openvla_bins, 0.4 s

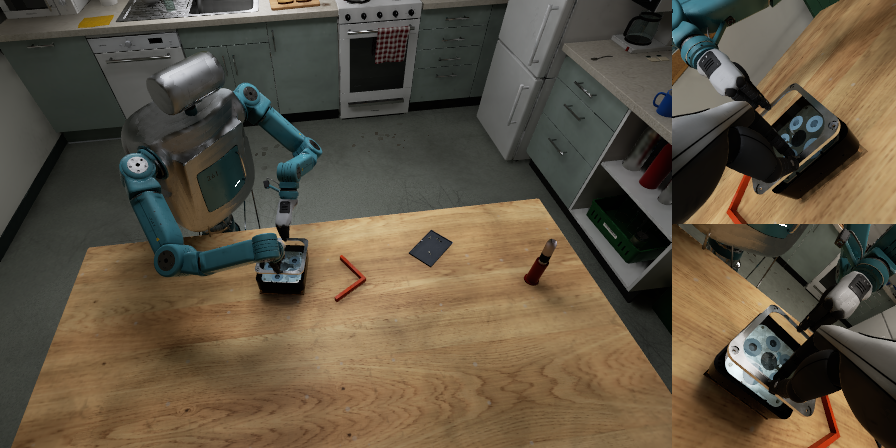R -184 140 1232, 4 75 66, 8 -66 75, 0, tips 15 40 125, 16 54 126, 7 45 63. L -174 44 1338, 3 75 66, 8 -66 75, 0, tips 15 -39 124, 16 -53 126, 6 -45 63. Base. Camera 1902, -3 -67 -75

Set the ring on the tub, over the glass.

127 129 130 127 126 126 0 128 128 128 128 128 128 128 128 128 125 129 130 126 125 127 0 128 128 128 128 128 128 128 128 128 128 128 128
